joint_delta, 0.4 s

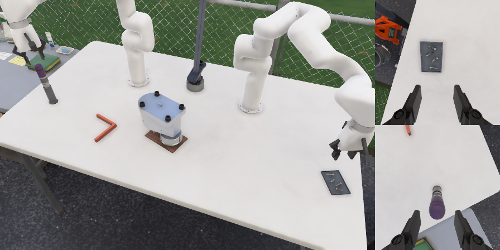R joints -6 4 -47 106 13 75 -117, 385 -681 273, 9 14 -99, 87 -50 1, 58. L joints -2 23 -53 108 21 60 -39, 407 728 171, 0 -1 -100, 42 -91 1, 55. Camera 1255 409 1010, -66 -24 -71, -34 94 0

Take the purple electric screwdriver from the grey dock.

L469538516515540457507500
